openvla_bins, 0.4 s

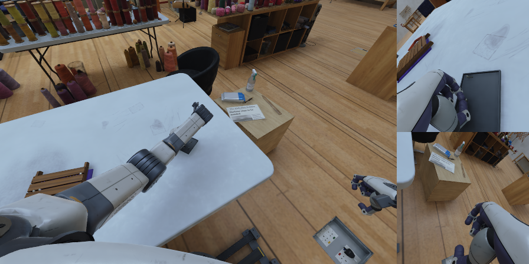R 516 216 545, 0 65 76, 21 -74 64, 26, tips 16 18 107, 16 76 107, 6 44 75, -10 40 66, -21 39 59. L -96 54 835, -3 66 75, 99 -5 9, 0, tips 19 -41 106, 19 -54 107, 7 -45 63, -10 -43 56, -22 -42 51. Base. Head 12 49. Camera 683, 0 -65 -76

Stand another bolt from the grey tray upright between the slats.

128 128 128 128 128 128 70 128 128 128 128 128 128 128 128 128 128 128 128 128 128 128 128 121 120 128 155 160 0 128 128 128 128 128 128 128 128 128 128 128 128 128 128 128 128 128 128 128 128
